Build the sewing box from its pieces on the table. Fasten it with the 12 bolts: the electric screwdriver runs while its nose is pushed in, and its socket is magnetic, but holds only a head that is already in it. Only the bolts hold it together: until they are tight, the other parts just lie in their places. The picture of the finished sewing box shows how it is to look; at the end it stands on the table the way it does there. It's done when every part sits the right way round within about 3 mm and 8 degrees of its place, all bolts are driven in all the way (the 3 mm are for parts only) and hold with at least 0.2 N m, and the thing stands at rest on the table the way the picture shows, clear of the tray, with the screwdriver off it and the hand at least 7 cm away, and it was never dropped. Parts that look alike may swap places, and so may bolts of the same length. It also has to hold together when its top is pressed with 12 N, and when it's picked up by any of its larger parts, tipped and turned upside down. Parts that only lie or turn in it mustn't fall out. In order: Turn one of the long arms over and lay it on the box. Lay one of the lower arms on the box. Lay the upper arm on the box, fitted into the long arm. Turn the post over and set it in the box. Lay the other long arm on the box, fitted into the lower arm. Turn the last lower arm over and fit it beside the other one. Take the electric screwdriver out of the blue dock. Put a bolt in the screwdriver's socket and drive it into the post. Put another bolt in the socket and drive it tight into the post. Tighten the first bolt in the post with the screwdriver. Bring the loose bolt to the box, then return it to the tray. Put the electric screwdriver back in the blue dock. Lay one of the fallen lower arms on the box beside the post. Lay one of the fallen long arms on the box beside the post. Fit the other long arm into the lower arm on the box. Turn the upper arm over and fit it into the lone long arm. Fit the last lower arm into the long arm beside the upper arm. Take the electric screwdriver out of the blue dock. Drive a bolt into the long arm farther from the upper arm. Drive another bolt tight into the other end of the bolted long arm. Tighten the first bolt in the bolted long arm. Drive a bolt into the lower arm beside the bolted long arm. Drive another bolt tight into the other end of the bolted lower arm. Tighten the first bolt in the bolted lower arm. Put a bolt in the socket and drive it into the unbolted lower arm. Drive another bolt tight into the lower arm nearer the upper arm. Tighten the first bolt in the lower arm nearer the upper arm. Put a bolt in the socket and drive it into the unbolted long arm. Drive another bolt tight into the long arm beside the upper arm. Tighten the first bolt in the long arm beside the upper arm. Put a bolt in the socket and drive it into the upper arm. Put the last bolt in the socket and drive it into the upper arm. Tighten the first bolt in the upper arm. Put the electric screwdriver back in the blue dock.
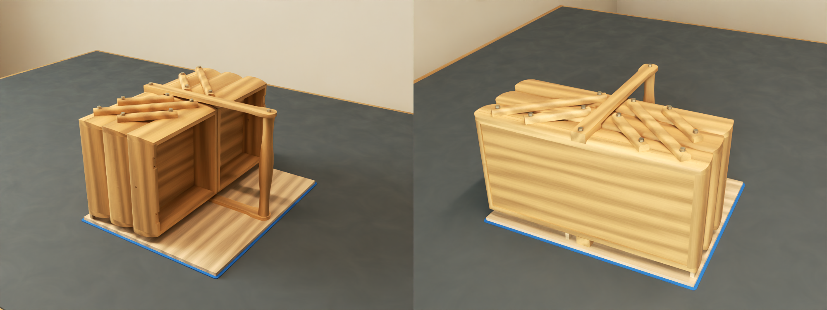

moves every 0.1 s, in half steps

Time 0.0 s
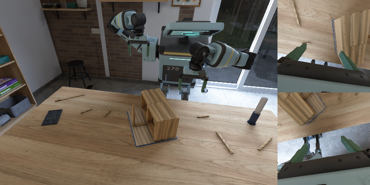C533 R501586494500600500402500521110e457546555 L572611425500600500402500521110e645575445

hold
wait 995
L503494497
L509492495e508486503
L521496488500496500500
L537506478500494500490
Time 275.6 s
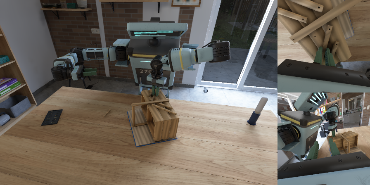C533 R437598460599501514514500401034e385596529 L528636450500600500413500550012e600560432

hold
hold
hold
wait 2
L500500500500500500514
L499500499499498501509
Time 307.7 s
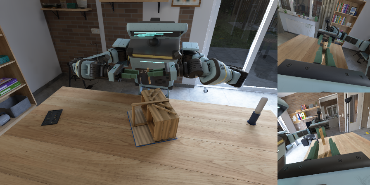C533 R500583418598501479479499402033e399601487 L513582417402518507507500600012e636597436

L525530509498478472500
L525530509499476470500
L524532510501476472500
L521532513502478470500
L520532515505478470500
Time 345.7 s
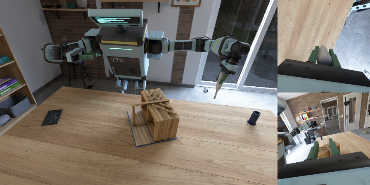C533 R442569445598501479479499402033e343588516 L627616458474597502505499600034e617578529

hold
hold
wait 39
L496494501
R497498500 L489490500
R489500500501498504500 L473480498
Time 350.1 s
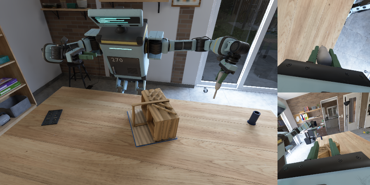C533 R442569445598501479479499402033e343588516 L626615458474597502505499600034e617577529

R480506500503498509500 L451472498
R472516499503498511500 L429468496
R463526499502494517500 L411466494
R456538498504492521500 L400464491
R449546496504494524500 L398466492
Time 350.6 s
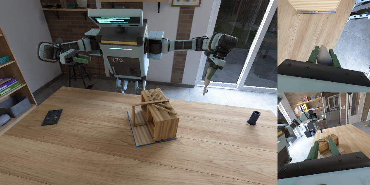C533 R433576445597516484484499401033e341584518 L604606456475597502505499600034e617577528

R448554498505494526503 L400468494
R448556500504492527500 L398470492
R449558499504492527495 L398472492
R448558498504492527495 L397474494
R451558498504492527496 L397474494
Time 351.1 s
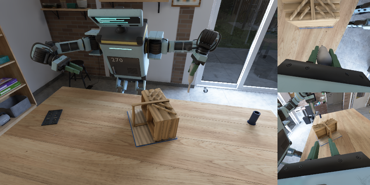C533 R418592444591541492491499400031e340582519 L576599453475597502505499600034e616578519

R451558498504492527500 L397474491
R451560498504492527500 L400476491
R451560498501492527497 L395478492e470502429
R452562499501492527495 L395478492
R452562499501492527497 L395480492e458494424
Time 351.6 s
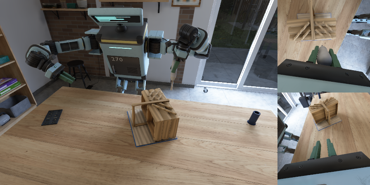C533 R405608443579562499499499400020e341580518 L547593451475597502505499600034e609579499

R452566499502492528496 L397484494
R451560498499494528500 L397480491e446490424
R452562499499494528500 L397484491
R452560499500492525500 L395480492
R453554495498492527496 L395480492
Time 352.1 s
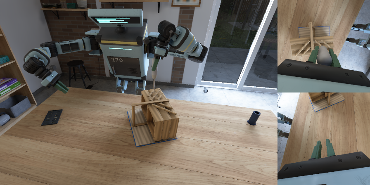C533 R390627442558581504507499400013e343582515 L516588447475597502505499600034e589576474

R453564498499492528500 L397488494e426480441
R453560498498492527500e504500493 L395488495e426472449
R452562499498492527500 L394486494
R453556495495494527500 L394484494
R455570499498494527500 L397494494e414480463
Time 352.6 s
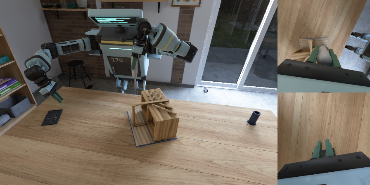C533 R379642441538592504513499401013e344583514 L490586445474597502505499600034e571571463

R456560495498492527500 L395492492
R458560496498492527500e509506492 L397494494
R456560495495492527500 L395494492
R455564496494492525500 L394498491
R459564498494492525500 L394502491
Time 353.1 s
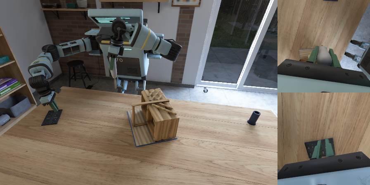C533 R367659440514599503521500402013e346586512 L461585442475597502505499600034e546566456

R465556495495494524500 L397500491
R473548498497496520500 L412506493
R479540498497496514500 L428512494
R484528498497498508500 L451514495
R492518500498498507500 L473512498
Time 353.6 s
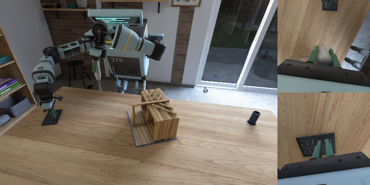C533 R360670439501600500525500403013e347590510 L441588440474597502505499600034e525565456

R497508500 L490508498
hold
R500500500
hold
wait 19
R500502500
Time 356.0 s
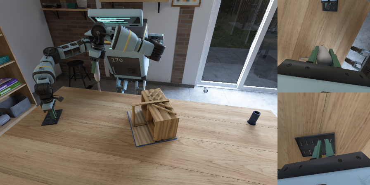C533 R360671439499600500525500403013e347591510 L440589440474597502505500600034e524565456

R497504500
R494506497
R494508497
R493508498
R493508498
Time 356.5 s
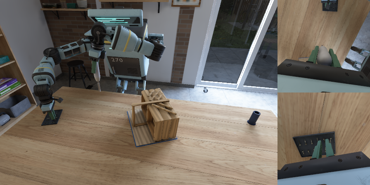C533 R358673438499600500525500403013e348592510 L440589440474597502505500600034e524565456

R493506498
R493506498
R492508497
R494508497
R496508499
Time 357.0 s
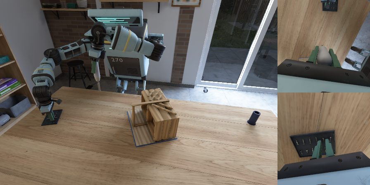C533 R357675437500600500526500403013e348593509 L440589440474597502505500600034e524565456

R497508500
R500508500
R500506500
R500504500
R500504500
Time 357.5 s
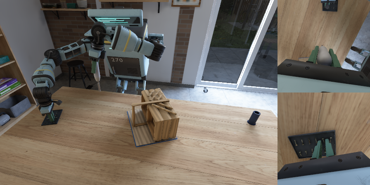C533 R356677437499600500525500403013e349594509 L440589440474597502505500600034e524565456

R500504500
hold
R500502500
R500504500
R500504500
R500500500
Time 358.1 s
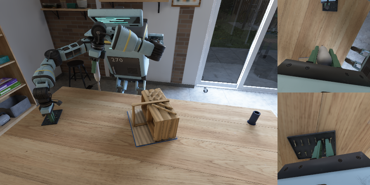C533 R357678437499600500526500403013e349594509 L440589440474597502505500600034e524565456

hold
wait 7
R500500500500500500497
hold
R500500500500502500497
hold
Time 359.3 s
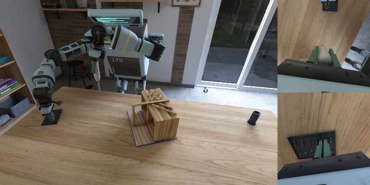C533 R356678437499600500525500403003e349594509 L440589440474597502505500600034e524565456

R500500500500500500497
hold
R500498500
R500494500
R500490500
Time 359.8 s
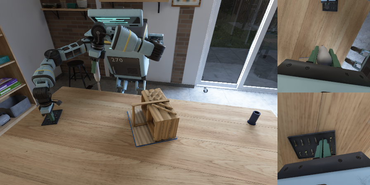C533 R356677437499600500525500403001e349594509 L440589440474597502505500600034e524565456

R500486500500500500507
R501484501
R501484501
R500488500
hold
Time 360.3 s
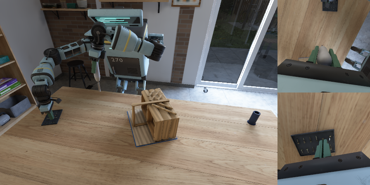C533 R357673437499600500525500403002e348592509 L440589440474597502505500600034e524565456

R500498500
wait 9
R501496501499500499500
R506490500500500497500
R514482500503500492500
R528472501503498483500
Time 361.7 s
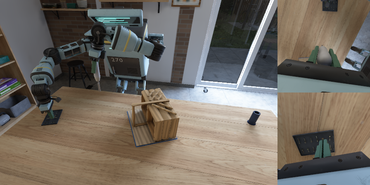C533 R358671438503600501525500403002e348592510 L440589440474597502505500600034e524565456

R541464499505498476500
R555460500508500470500
R564460500509500466500
R566462500508498465500
R569466500508498465500
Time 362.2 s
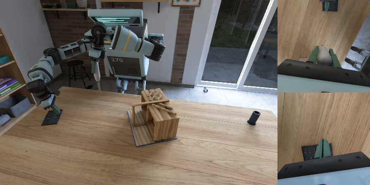C533 R373661438530595507526499403002e349591508 L440589440474597502505500600034e524565456

R571468499508498465500
R572472497509498466500
R572474497511498465500
R572474497509500463500
R571474499508500465500
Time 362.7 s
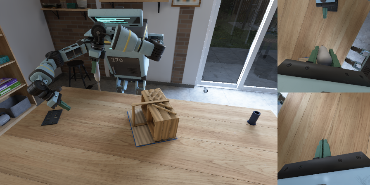C533 R393653438559579516527500404002e354596504 L440589440474597502505500600034e524565456

R571474499509498466500
R574474501509498466500
R572474500508498465500
R571474501509498463500
R571474501511500465500
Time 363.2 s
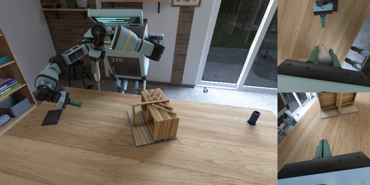C533 R412645438580555524529499404002e360602500 L440589440474597502505500600034e524565456

R571472501509500466500
R571470501509498466500
R568470501511498465500
R568472504511500465500
R566470506509500466500
